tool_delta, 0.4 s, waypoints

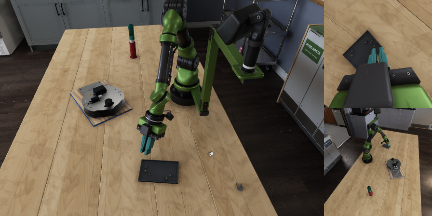R -64 692 556, -26 90 -35, -81 0 58, 10. Camera 765, 0 65 76, 100 0 0

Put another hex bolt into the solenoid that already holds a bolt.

R510484535502503498500
